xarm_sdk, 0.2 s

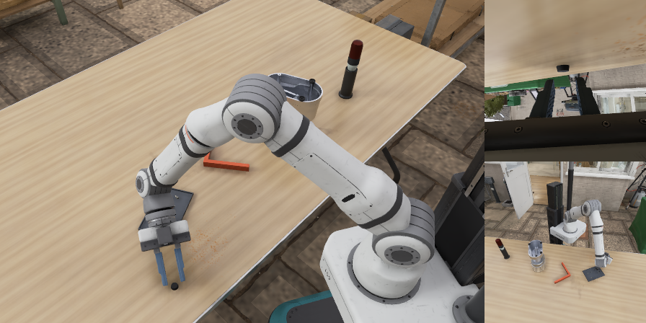R 528 -105 791, -1 86 -51, -100 -1 0, 28. Base. Camera 508 372 1679, -19 -65 -74, -96 27 1
arm.set_servo_cartesian([527.9, -105.2, 790.9, -179.8, 59.5, -89.4])
arm.set_gripper_position(216)
base.move(0.0, 0.0, 0.0)

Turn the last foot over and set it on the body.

arm.set_servo_cartesian([528.0, -105.2, 785.7, -179.8, 59.5, -89.4])
